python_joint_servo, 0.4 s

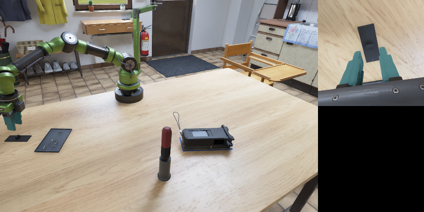R joints -39 -62 -128 60 -81 88 -135, -290 -502 76, -16 -2 -99, -28 96 2, 32. Camera 453 -982 584, -22 83 -52, 96 28 3
arm.servo_j([-0.686, -1.076, -2.231, 1.053, -1.420, 1.538, -2.363])
arm.gripper.move(0.032)

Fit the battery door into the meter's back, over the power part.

arm.servo_j([-0.683, -1.128, -2.236, 1.036, -1.435, 1.480, -2.377])
